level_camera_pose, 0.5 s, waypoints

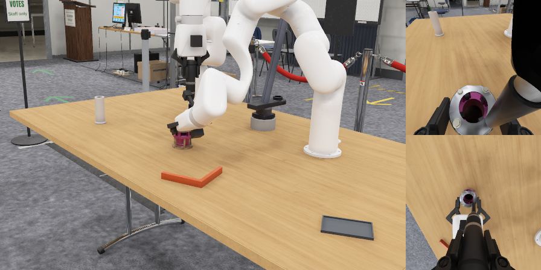R -36 241 1521, 0 100 0, 91 0 41, 32. L -55 441 1519, -36 50 79, 91 0 42, 67. Camera 510, 1 29 96, 100 -2 0
R491560630500600500591500541032 L486610630464550579591500542067

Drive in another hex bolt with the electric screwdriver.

R491562631500600500591500541000 L486610630464550578591500542050
